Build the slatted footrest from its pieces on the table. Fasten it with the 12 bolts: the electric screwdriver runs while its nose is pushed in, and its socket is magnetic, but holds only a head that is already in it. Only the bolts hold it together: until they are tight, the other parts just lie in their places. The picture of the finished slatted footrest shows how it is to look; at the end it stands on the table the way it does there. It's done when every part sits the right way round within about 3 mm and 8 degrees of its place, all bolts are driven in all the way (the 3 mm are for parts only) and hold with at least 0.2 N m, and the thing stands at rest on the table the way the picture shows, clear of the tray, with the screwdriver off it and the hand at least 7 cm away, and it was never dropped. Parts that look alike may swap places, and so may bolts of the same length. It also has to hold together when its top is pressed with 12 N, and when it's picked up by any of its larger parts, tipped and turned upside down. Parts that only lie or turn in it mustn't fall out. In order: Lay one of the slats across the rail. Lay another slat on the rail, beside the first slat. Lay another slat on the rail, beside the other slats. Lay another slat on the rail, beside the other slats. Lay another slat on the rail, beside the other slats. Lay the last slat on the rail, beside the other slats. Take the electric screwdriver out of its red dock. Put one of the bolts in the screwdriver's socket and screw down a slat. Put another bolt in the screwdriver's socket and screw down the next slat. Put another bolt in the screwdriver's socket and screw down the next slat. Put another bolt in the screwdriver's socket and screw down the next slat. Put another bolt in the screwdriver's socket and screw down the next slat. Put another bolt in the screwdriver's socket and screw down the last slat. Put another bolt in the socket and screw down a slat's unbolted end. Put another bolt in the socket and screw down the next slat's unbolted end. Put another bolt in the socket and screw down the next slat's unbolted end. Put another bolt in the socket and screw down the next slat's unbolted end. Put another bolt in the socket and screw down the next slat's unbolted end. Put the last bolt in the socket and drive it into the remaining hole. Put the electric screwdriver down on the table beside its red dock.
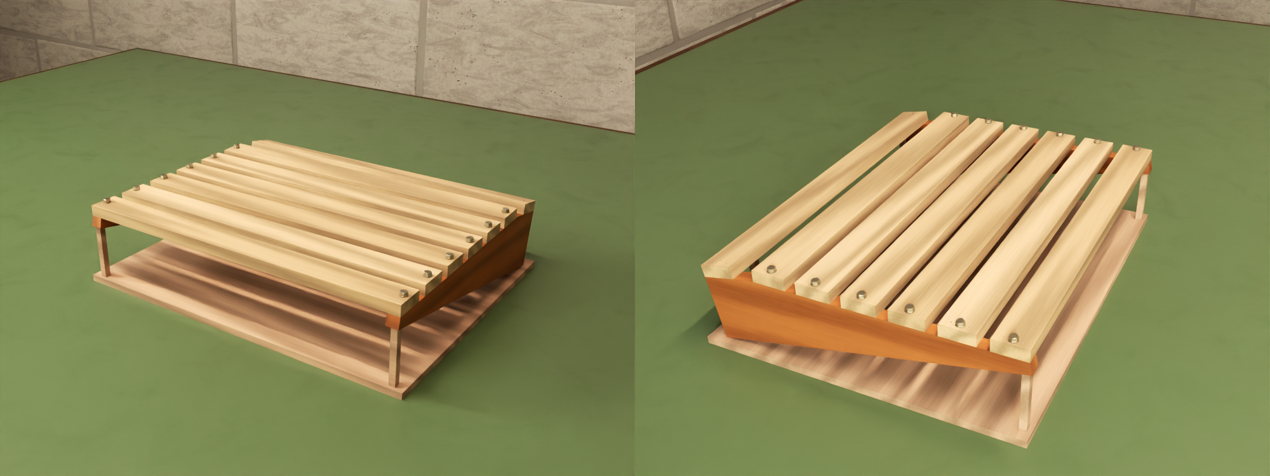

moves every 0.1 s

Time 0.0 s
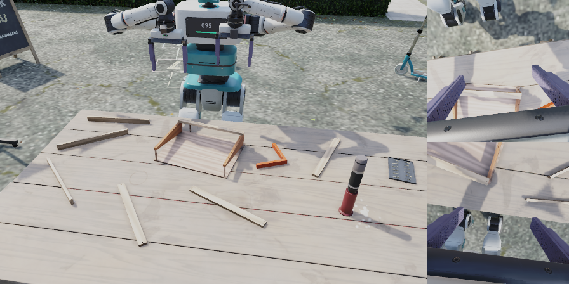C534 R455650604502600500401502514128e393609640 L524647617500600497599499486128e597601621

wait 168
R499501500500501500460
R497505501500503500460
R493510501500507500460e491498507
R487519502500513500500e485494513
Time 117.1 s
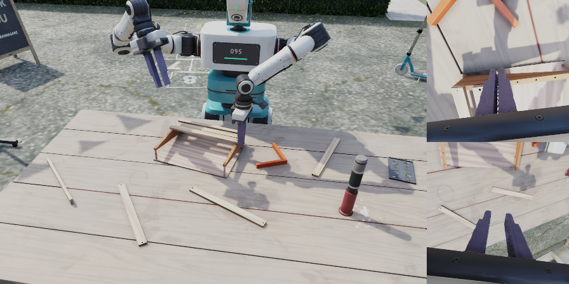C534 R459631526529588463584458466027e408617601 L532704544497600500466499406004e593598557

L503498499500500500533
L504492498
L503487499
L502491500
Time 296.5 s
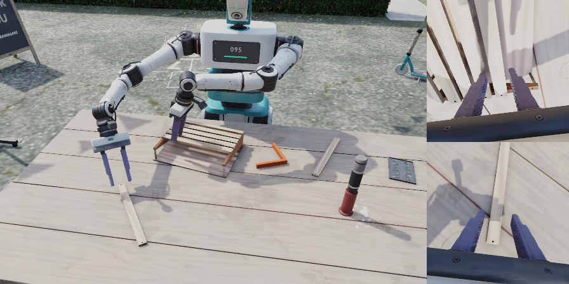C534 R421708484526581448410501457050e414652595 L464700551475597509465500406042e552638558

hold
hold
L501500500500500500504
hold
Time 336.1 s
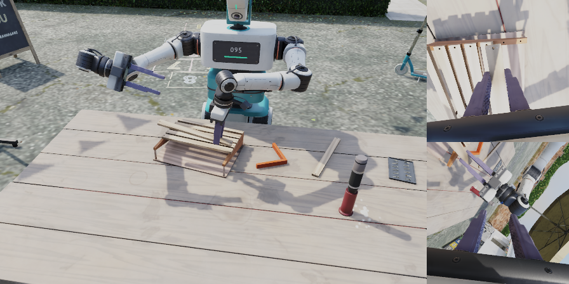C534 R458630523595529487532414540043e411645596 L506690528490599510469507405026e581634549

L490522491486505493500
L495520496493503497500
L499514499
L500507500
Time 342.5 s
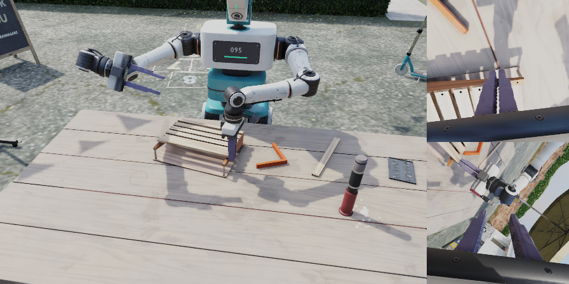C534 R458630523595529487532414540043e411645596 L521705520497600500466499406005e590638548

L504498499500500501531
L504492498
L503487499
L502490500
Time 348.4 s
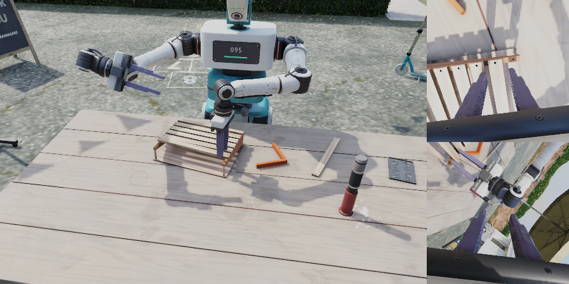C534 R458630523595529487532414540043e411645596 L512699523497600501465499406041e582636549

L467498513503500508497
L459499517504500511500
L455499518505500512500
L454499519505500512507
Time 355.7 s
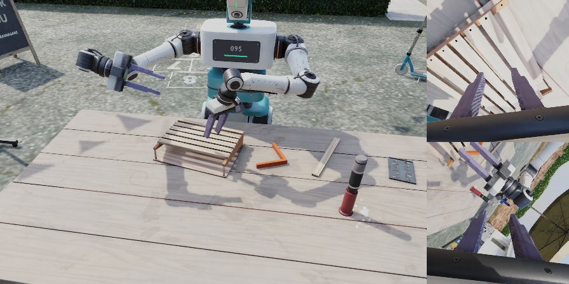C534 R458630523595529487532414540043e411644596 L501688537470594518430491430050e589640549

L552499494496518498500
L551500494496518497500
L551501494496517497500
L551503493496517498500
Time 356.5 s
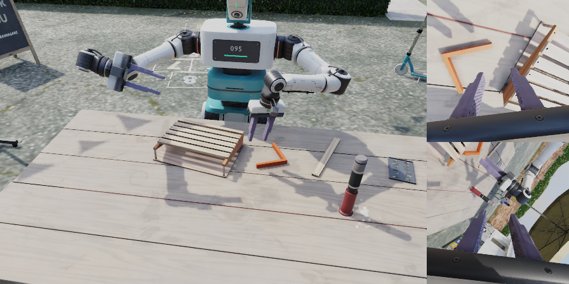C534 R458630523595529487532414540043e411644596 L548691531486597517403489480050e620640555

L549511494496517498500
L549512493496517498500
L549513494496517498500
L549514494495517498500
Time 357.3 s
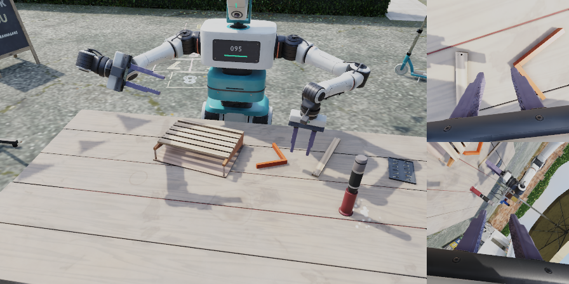C534 R458630523595529487532414540043e411644596 L591703526497600508405495531050e646641573

L546517495496516498500
L541515494496515498500
L534513494496512499500
L524510496497508499500
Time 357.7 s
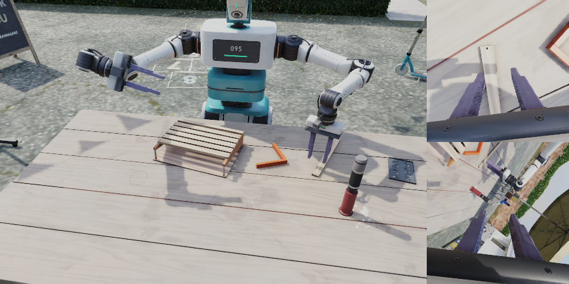C534 R458630523595529487532414540043e411644596 L607710524500600503413498550050e653641583

L515505498499505499500
L507502499
hold
hold
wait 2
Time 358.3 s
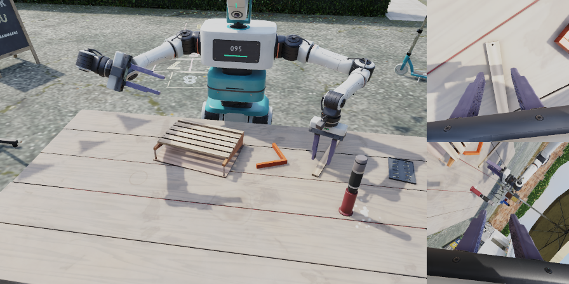C534 R458630523595529487532414540043e411644596 L610711524501600503415499552050e655640584

hold
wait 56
L500503500
L500506499
L500512499
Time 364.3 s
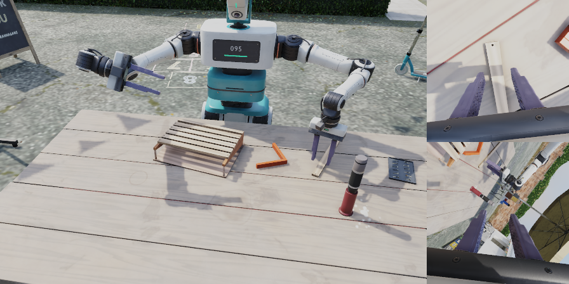C534 R458630523595529487532414540043e411644596 L610712524501600503415499552050e654641584

L500517499
L500517499
L500513500
L500508500
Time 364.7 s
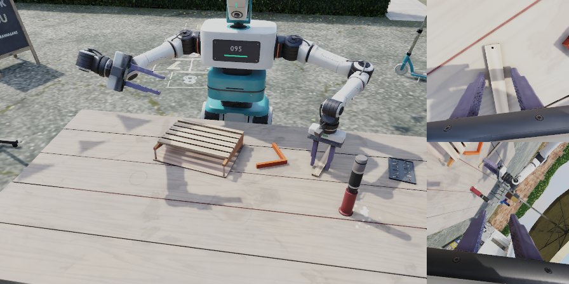C534 R458630523595529487532414540043e411644596 L610718523501600503415499552050e654643584

hold
hold
hold
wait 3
L501502500
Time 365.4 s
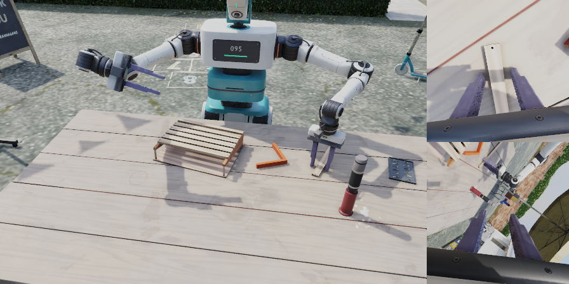C534 R458630523595529487532414540043e411644596 L610719523501600503415499552050e654643584

L501504500
L501505500
L500505500499500500500
L500507500
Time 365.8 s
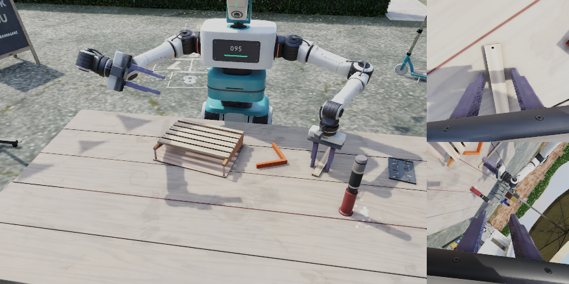C534 R458630524595529487532414540043e411644596 L610720523501600502415499552050e654643584

L500500500500500500500
hold
hold
hold
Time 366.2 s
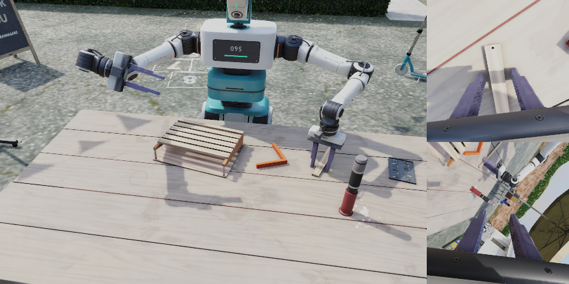C534 R458630523595529487532414540043e411644596 L610720523500600502415499552050e654643584

hold
hold
L500500500500500500465
hold
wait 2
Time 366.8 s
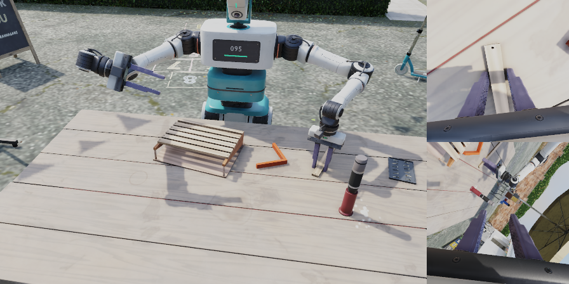C534 R458630523595529487532414540043e411644596 L610720523501600502415499552027e654643584

hold
hold
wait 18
R502501500501500500505 L500498500
R506504499502500499500 L500493500
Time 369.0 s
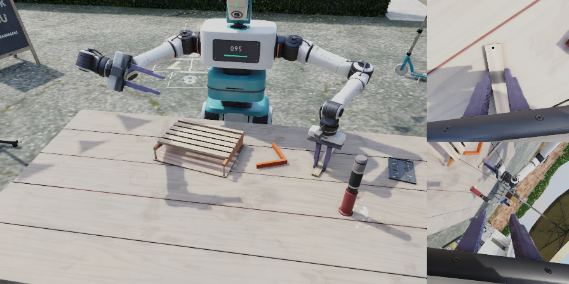C534 R458631523595529487532414539043e411644596 L610720523501600502415499552026e654643584

R514508497505501497500 L499483500
R523513495509502496500 L497471501500502501500
R532517494512502495500 L493463502500506504500
R539521493515502493500 L486459504499513509500
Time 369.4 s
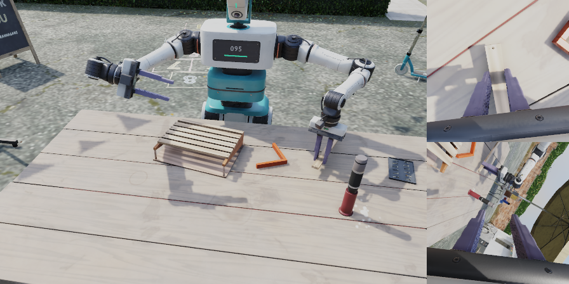C534 R468636522596526489528408528048e412649596 L608709524498600501417497556026e655640585

R542524492517503492500 L481459507498519514500
R542524491517503493500 L476461508497523517500
R541523491516503493500 L474463508497524518500
R542523490516503493500 L473463509497525518500
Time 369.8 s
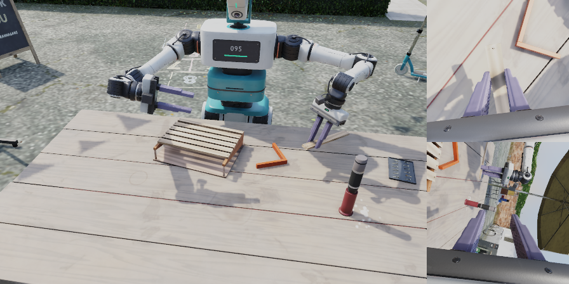C534 R487646518598518490518402502048e417658595 L599691527475597501442484580026e658637590

R542524490517503492500 L472464510495525518500
R543524491517503492500 L473466510494524519500
R542524491516504493500 L473467510493523519500
R541523491516504493500 L472468509491522520500
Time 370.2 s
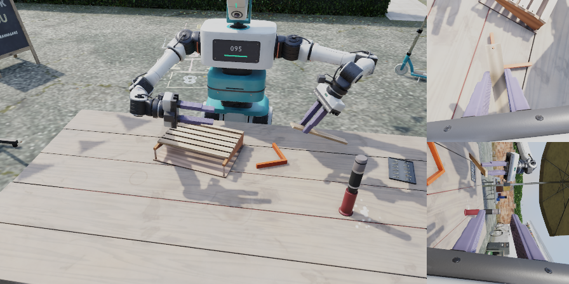C534 R503654515599510490508402479048e425667593 L588678531453588506475481595026e659636591

R541523491516503493500 L472470509489521520500
R541522492516503493500 L473471510487520520500
R533517494512503495500 L473473511486519520500
R516509497506502498500 L473474511484518521500
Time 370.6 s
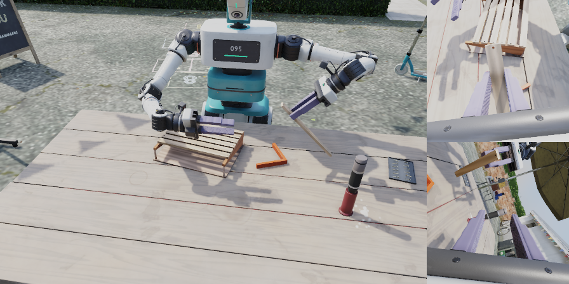C534 R522664511599502487496411455048e434673591 L575663535429570510513500599026e660636593

L472477510483516521500
R499500500500500500500 L473479509482514521500e504499508
L473480510481512521500
L473481510479510521500
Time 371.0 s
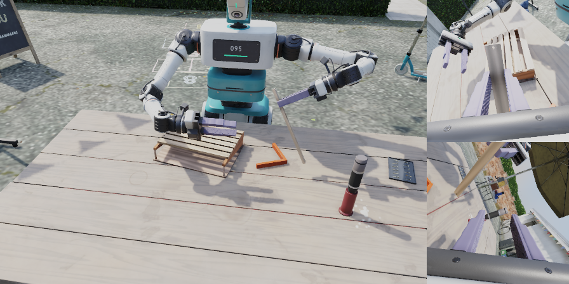C534 R523665511599502486495411454048e434674591 L563654540413547511529533590026e661637596

L474483510479509521500
L474483510479508522500
R506501498501500500500 L474484510478508522500
R519504496503501499500 L475486511478507521500
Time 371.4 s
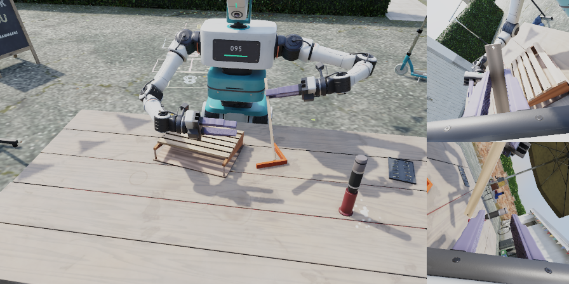C534 R524665511599502486495412454048e435674590 L551646544403521511522568569026e661640597

R525505495503501498500 L478488509481505519500
R520503496 L484492507486503514500
R511501498 L490495505491502508500
R505500499 L496497503496501504500
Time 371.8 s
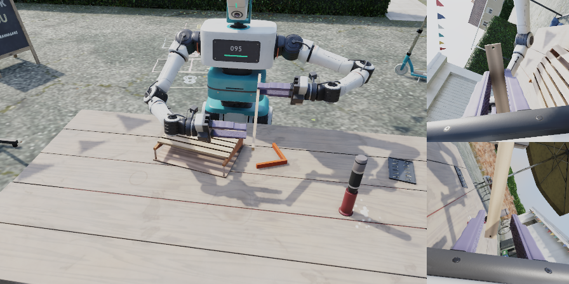C534 R532666509599500486493413451048e439675588 L544643548401502514509585551026e659646594

hold
hold
hold
hold
L500500499499500500500
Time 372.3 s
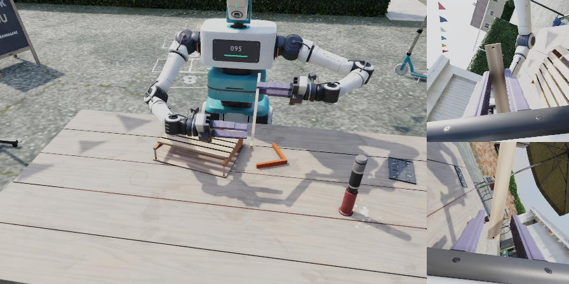C534 R533666509599500486493413451048e440675588 L544642548401501514508586551026e659647594

hold
L500500500
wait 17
R502500500
R505500499500500501500
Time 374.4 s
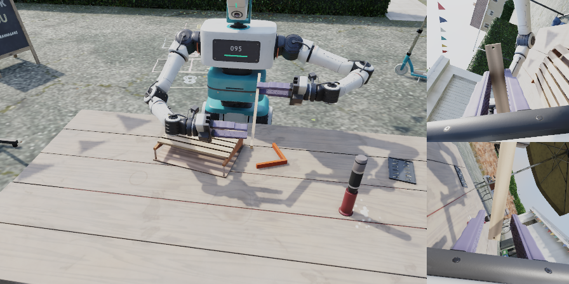C534 R533666509599500485493413451048e440675588 L544642548401501514508586550026e659647594

R509500499
R512500498500500501500
R511500499
R508499499
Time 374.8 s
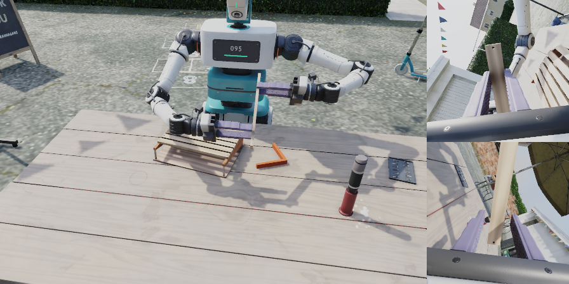C534 R537666508599502486495413451048e442674586 L544642548401501514508586550026e659647594

R504500499
hold
hold
R500500500500500500467
hold
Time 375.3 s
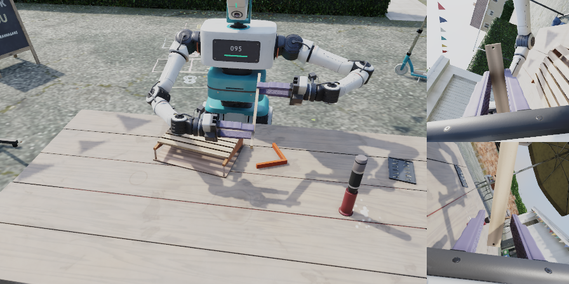C534 R539666508599502486495413451048e443674586 L544642548401501514508586550026e659647594

hold
hold
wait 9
L500500500500500500518
hold
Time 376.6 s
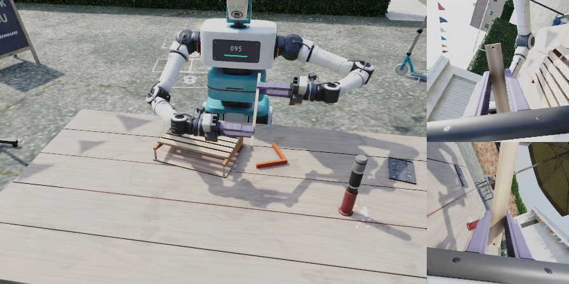C534 R539666508599502486495413451025e443674586 L544642548401501514508586550026e659647594

hold
hold
hold
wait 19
R497500501 L502500500
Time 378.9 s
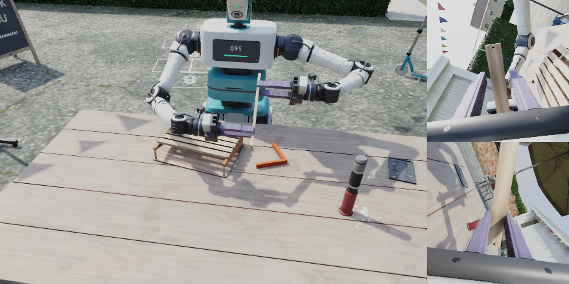C534 R539666508599502486495413451025e443674586 L544642548401501514508586550044e659647594

R492500502 L505500499
R486501503498498502500 L513500498
R482503505495494505500 L522500497
R483506507491489509500 L529498495
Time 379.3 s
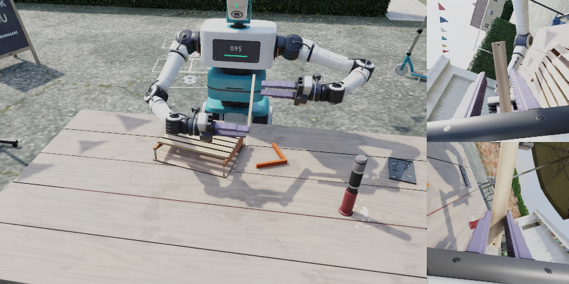C534 R534667509599504488498412453025e440672586 L548642547401501514508586550044e660645597

R487510508487484514500 L534496494
R489512508485481516500 L534493494
R489512508484481517500 L529492495
R487513508484481517500 L521493497
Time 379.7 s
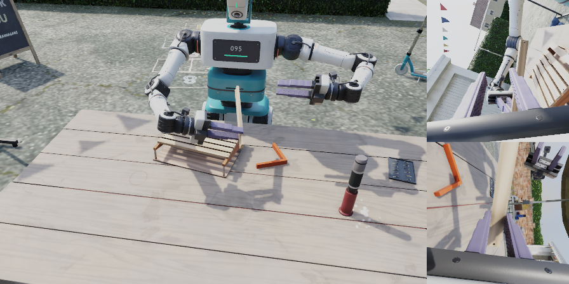C534 R528671512597523509525406475025e444660577 L562640545401501514508586550044e663640601

R486513508484481518500 L513495498
R486513507484481518500 L507497499
R486513507484481518500
R486513506485481517500
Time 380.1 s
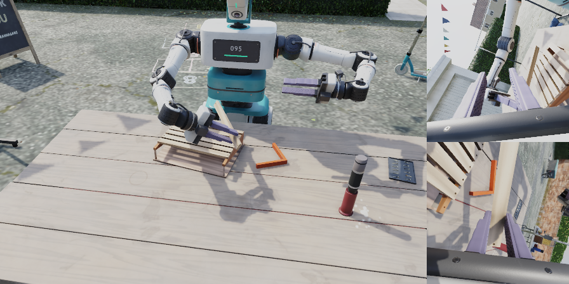C534 R521677516582551526551414509025e452646570 L568638544401501514508586550044e663639602

R485513505485481517500
R484512504484481517500
R484512504484481517500
R484511503484481517500
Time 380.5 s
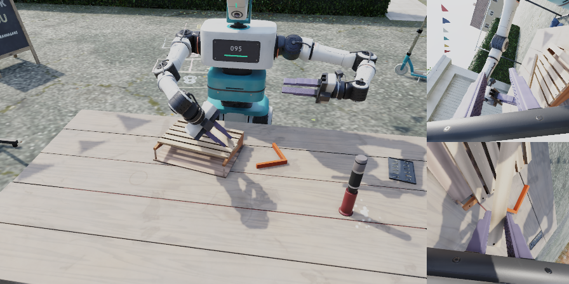C534 R513684517553579530562439549025e457638568 L568638544401501514508586550044e663639602

R484511502484481517500
R484510502484481517500
R484510502485481517500
R483510501485481517500
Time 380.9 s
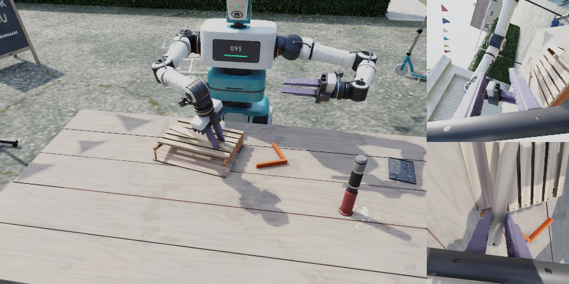C534 R506688518523595519555471578025e454634568 L568638544401501514508586550044e663639602

R483509500484481517500
R486513500486483514500
R490519500490488511500
R494521500495493506500
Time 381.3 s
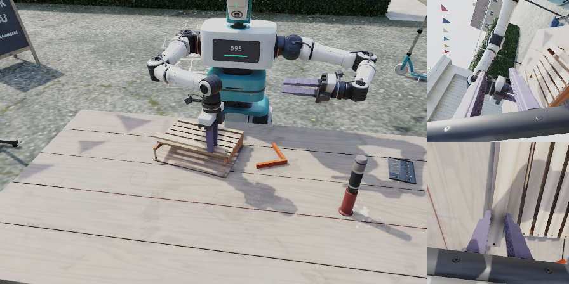C534 R499694517499600501537499593025e449634570 L567638544401501514508586550044e663639602

R498517501498497503500
R500510501
hold
R500500500
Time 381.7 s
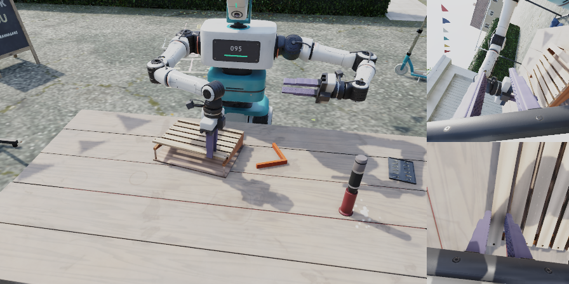C534 R499699517497600500535502594025e449636570 L567638544401501514508586550044e663639602

hold
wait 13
R502503500500500498500
R503506499500500497500
R502507499
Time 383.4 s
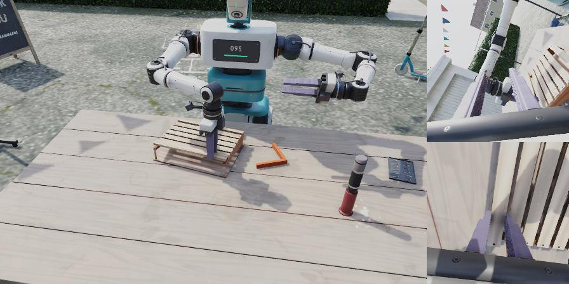C534 R500701517499600500535501594025e448637570 L567638544401501514508586550044e663639602

R501505500
R500503500
R500501500
hold
hold
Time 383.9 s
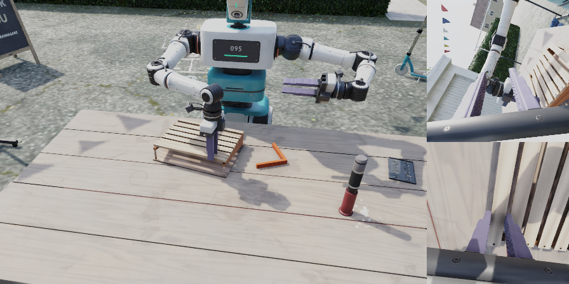C534 R500702517499600500535501594025e448637570 L568638544401501514508586550044e663639602

hold
hold
R500500500499500500514
R500500500499500500511
hold
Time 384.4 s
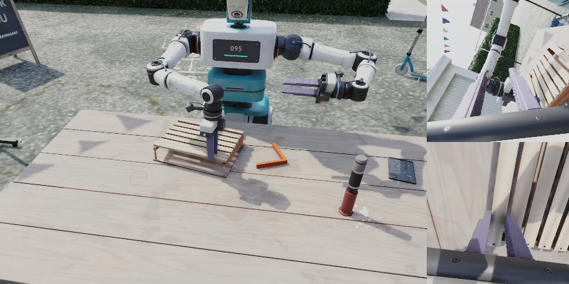C534 R500702517499600499535501594029e448637570 L568638544401501514508586550044e663639602

hold
hold
hold
R501499500500500500506
R504496499
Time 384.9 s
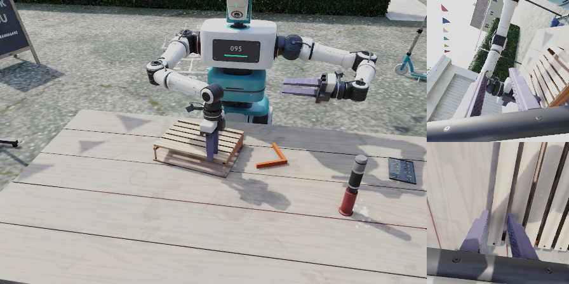C534 R500702517499600499535501594036e448637570 L567638544401501514508586550044e663639602

R510493496
R520495492
R529498489
R533500487
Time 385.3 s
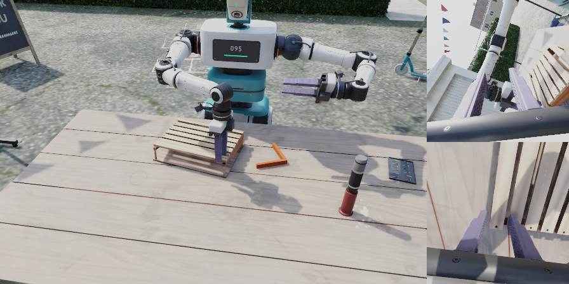C534 R510700513499600499535501594042e457636568 L567638544401501514508586550044e663639602

R531501488
R522501492
R512502495
R505506497
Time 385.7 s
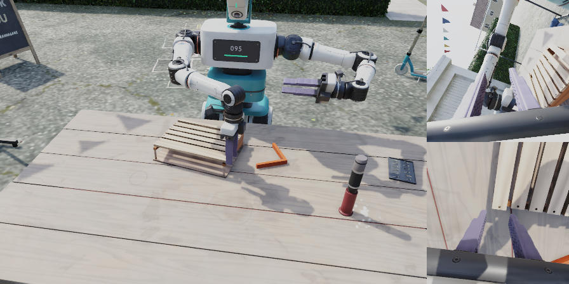C534 R518700510499600499535501594042e470635567 L568638544401501514508586550044e663639602

R502511499500500500465
R500513500
R500512500
R498508501
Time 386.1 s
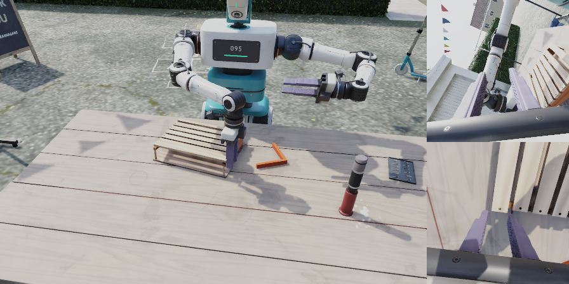C534 R518706510499600499535501594026e471638567 L567638544401501514508586550044e663639602

R497503501
R496500501
R496499501
R497500501
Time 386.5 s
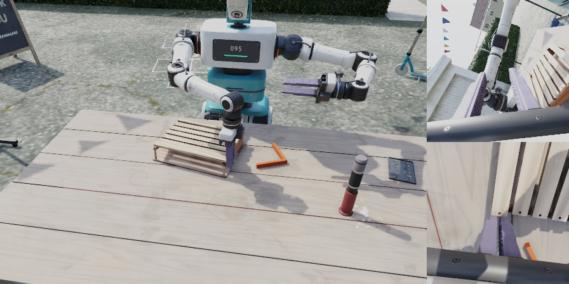C534 R517706511499600499535501594005e468638567 L567638544401501514508586550044e663639602

R498500501
R498500501
R498500501
R498500501
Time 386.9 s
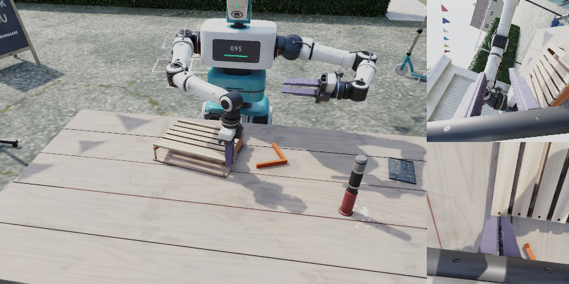C534 R516706511499600499535501594005e467638567 L568638544401501514508586550044e663639602

hold
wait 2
R502499499
R504497498500500500531
R504490498
